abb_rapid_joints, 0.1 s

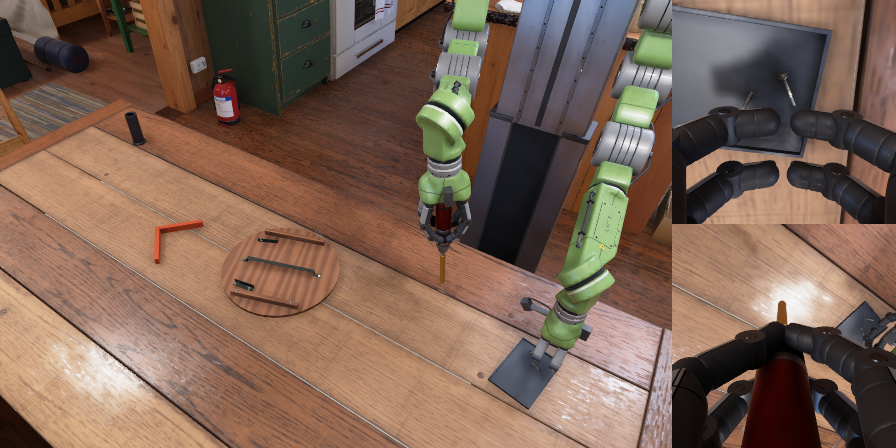R joints -18 -1 76 34 60 -137 -52, 525 -20 1047, -2 14 -99, -56 82 13, 0, tips 20 -5 145, 18 6 145, -18 8 145, -18 -11 146. L joints 6 -9 55 29 23 -89 16, 485 254 786, 0 4 -100, -100 8 0, 5, tips 19 11 130, 18 -10 131, -18 -10 130, -18 10 131. Torso joints 823. Base. Camera 1223 194 1710, -61 -41 -68, -56 83 0
T_ROB_R: MoveAbsJ [-17.5,-0.7,75.8,33.9,60.4,-137.2,-52.0], vmax, fine, tool0;
T_ROB_R: g_MoveTo 0.0;
T_ROB_R: Set_thumb [19.5,-5.0,145.2];
T_ROB_R: Set_index [18.4,6.5,145.2];
T_ROB_R: Set_middle [-18.4,7.8,145.2];
T_ROB_R: Set_ring [-18.4,-10.8,145.9];
T_ROB_L: MoveAbsJ [6.4,-9.4,55.5,28.9,23.5,-88.8,15.8], vmax, fine, tool0;
T_ROB_L: g_MoveTo 5.0;
T_ROB_L: Set_thumb [18.5,10.8,130.4];
T_ROB_L: Set_index [18.4,-10.2,130.7];
T_ROB_L: Set_middle [-18.4,-10.3,130.4];
T_ROB_L: Set_ring [-18.4,10.0,130.5];
Set_torso [822.9];
Set_base [0.0,0.0,0.0];

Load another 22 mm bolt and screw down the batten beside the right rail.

T_ROB_R: MoveAbsJ [-17.6,-0.8,75.9,33.8,60.5,-137.3,-51.9], vmax, fine, tool0;
T_ROB_R: Set_thumb [18.0,3.4,141.3];
T_ROB_R: Set_index [18.4,-6.7,138.9];
T_ROB_R: Set_middle [-18.4,-5.1,138.6];
T_ROB_R: Set_ring [-18.4,3.5,139.3];
T_ROB_L: MoveAbsJ [6.2,-9.2,55.1,28.7,23.3,-88.4,15.9], vmax, fine, tool0;
T_ROB_L: g_MoveTo 5.1;
T_ROB_L: Set_thumb [18.5,10.0,130.4];
T_ROB_L: Set_index [18.4,-9.9,130.1];
T_ROB_L: Set_middle [-18.4,-9.7,130.1];
T_ROB_L: Set_ring [-18.4,9.5,130.2];
Set_base [-0.1,0.0,0.0];
